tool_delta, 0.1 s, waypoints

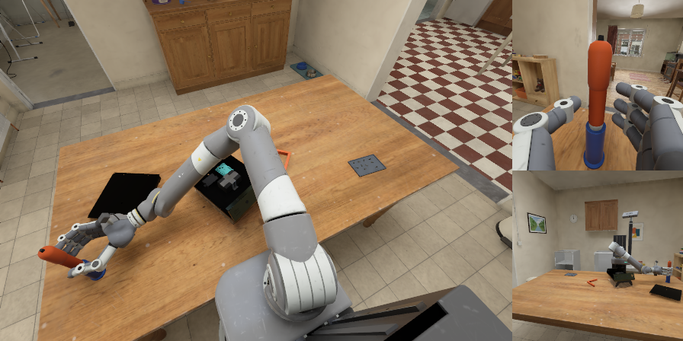R -529 641 177, -76 3 -65, -65 0 76, 56, tips 0 -40 176, 30 39 178, 0 38 178, -30 38 178. Base. Camera 782, 0 79 62, 100 0 0

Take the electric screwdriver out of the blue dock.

R498500500500501501494t500504500i500495500m500495500r500494500 B500500500
